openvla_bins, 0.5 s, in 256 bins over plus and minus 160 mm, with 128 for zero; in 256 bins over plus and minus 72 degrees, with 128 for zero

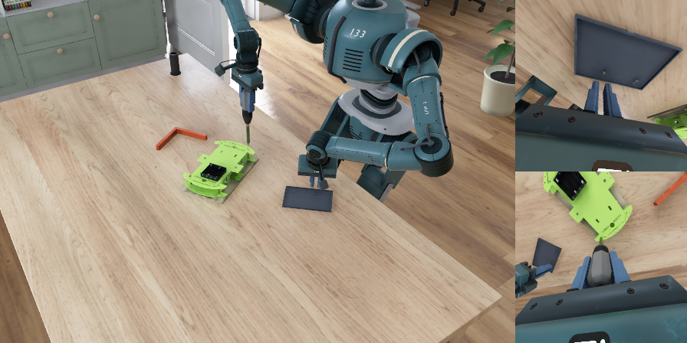R -32 -207 1565, 0 80 60, -55 -50 66, 32. L 179 35 1543, 5 52 85, -99 -8 11, 10. Base. Camera 1017, 0 -79 -61

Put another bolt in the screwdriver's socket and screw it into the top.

128 128 128 128 128 128 1 128 131 130 128 128 128 23 128 128 128
